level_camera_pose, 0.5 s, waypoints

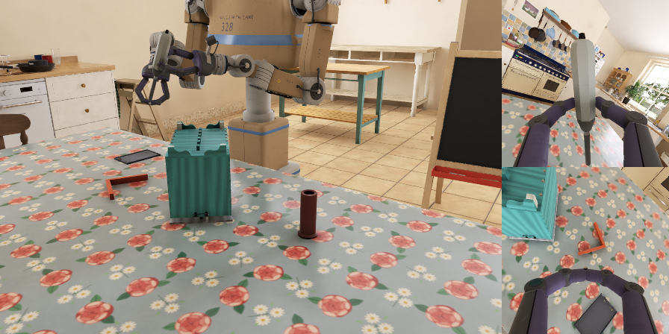R -337 259 1362, -14 84 -53, -98 -19 -4, 0, tips 0 -6 130, 0 6 130. L -241 97 1147, -89 -12 -44, -31 -55 77, 23, tips 0 20 145, 0 -20 146. Base. Camera 494, 0 33 94, 100 1 0
R416565590486584447402481496000t500500500i500500500 L440524537411488456469445577023t500500500i500500500 B500500500

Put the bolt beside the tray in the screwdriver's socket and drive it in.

R421558578482570431405469493000t500505497i500493496 L436528547407505463473424559008t500473487i500537479
